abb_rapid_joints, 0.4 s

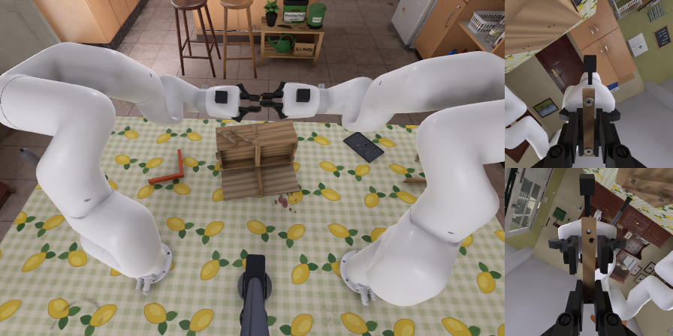R joints 52 9 -45 129 100 89 15, 488 -21 309, -1 100 0, -87 0 -50, 12. L joints 23 14 -15 125 97 87 12, 508 23 276, -1 -100 -2, 86 -2 50, 26. Camera -89 3 796, 55 2 -83, 4 -100 0
T_ROB_R: MoveAbsJ [52.3,9.1,-45.0,129.0,100.0,89.3,14.9], vmax, fine, tool0;
T_ROB_R: g_MoveTo 12.1;
T_ROB_L: MoveAbsJ [23.0,13.6,-15.4,124.8,97.1,86.8,12.1], vmax, fine, tool0;
T_ROB_L: g_MoveTo 25.6;

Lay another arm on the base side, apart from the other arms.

T_ROB_R: g_MoveTo 0.0;
T_ROB_L: g_MoveTo 6.6;
